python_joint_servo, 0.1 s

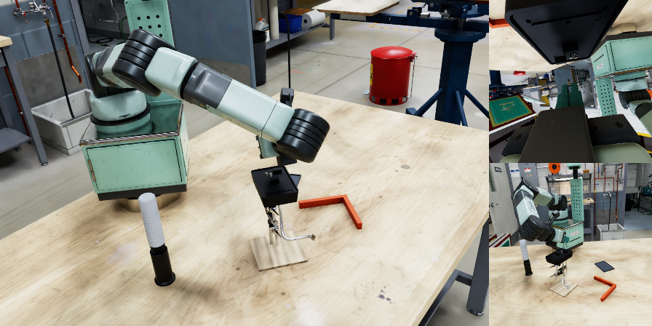R joints -21 69 47 63 -2 105 50, 280 347 263, -85 -18 -50, 20 -98 1, 6. Camera 1174 269 727, -87 2 -49, 7 99 -9
arm.servo_j([-0.359, 1.211, 0.818, 1.097, -0.032, 1.837, 0.876])
arm.gripper.move(0.006)

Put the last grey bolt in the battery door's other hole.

arm.servo_j([-0.275, 1.260, 0.831, 1.060, 0.076, 1.812, 0.958])
arm.gripper.move(0.003)
